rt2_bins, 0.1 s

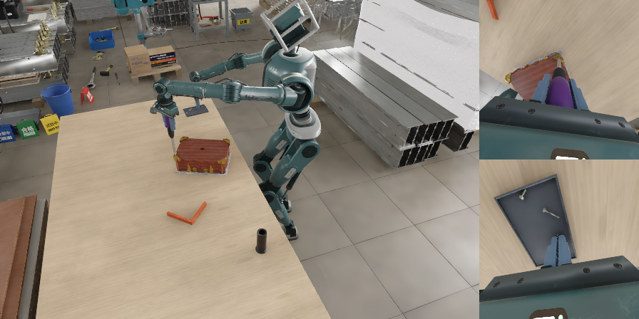R 535 -378 15, 0 0 -100, 26 -97 0, 2. L 625 232 286, 0 0 -100, 71 -70 0, 34. Base. Camera 375 1562 1185, -4 -76 -65, -100 7 -2

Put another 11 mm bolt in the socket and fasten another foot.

0 128 130 136 129 126 130 255 125 121 130 128 128 128 255 128 128 128
